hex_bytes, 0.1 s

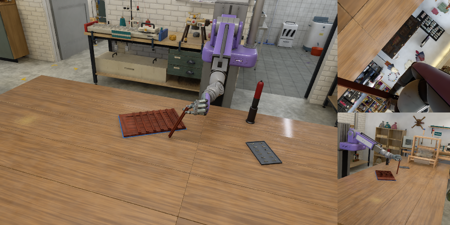R 103 501 849, -94 2 -34, 34 4 -94, 0, tips 14 37 122, 17 55 121, 7 33 78, -8 29 70, -17 31 63. Base. Camera 663, 3 52 86, 100 -5 0

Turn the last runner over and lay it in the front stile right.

83480073F7EF82E814FFF800800800800800800800800800800800800800800800800800800
